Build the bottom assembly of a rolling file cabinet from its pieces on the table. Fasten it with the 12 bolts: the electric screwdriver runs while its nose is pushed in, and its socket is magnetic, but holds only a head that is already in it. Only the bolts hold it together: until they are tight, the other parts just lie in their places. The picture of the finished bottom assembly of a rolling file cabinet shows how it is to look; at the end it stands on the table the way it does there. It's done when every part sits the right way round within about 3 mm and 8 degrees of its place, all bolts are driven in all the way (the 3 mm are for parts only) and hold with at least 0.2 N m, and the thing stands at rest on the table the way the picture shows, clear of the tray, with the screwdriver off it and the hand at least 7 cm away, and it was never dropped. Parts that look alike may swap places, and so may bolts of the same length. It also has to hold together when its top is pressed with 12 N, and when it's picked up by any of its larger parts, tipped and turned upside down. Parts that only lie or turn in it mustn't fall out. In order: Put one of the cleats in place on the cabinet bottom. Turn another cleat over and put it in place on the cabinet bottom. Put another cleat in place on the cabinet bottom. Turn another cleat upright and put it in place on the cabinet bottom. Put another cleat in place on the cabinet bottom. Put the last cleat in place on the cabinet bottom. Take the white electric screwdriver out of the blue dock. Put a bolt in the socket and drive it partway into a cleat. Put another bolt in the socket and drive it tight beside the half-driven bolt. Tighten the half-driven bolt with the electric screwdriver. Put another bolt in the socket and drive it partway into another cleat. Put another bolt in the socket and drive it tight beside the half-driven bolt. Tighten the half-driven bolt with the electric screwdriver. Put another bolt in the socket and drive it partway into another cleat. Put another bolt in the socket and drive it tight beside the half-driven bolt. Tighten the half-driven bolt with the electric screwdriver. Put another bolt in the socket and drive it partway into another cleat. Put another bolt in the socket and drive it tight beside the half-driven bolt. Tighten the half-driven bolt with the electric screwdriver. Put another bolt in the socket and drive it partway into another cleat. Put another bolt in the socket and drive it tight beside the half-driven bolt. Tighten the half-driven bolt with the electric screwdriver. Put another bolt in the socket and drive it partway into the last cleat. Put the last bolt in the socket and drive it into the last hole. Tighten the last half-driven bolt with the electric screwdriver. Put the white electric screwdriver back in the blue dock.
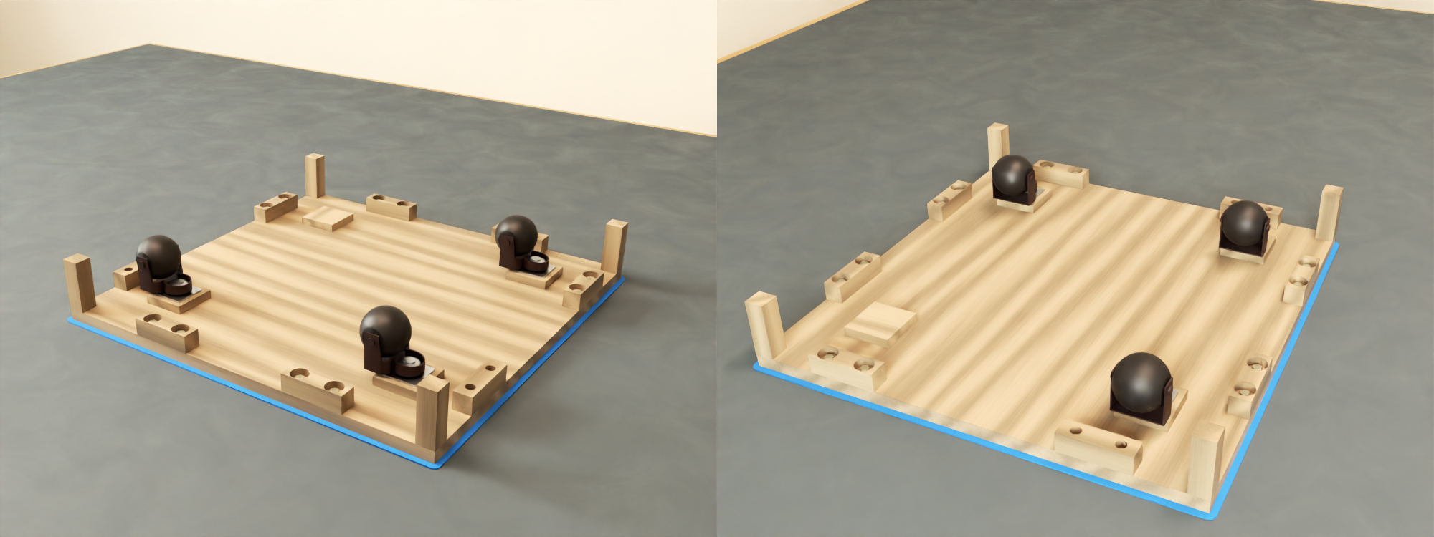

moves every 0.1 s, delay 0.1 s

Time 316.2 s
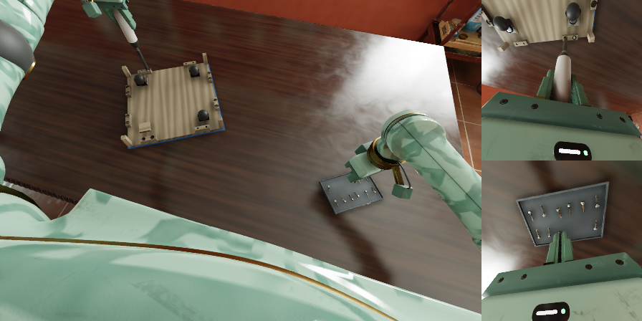C564 R572632305500600500406500465003e607582241 L410593412505595531401501512030e404547323

L500499499
L500500499
L500501499
hold
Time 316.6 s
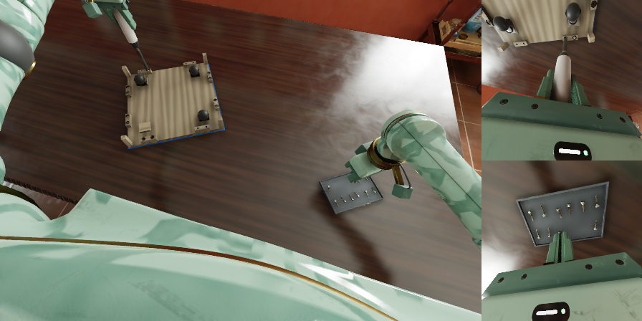C564 R572632305500600500406500465003e607582241 L411594412505595531401501512030e404547323

L500500499
L500500499
L500500500
L500499501
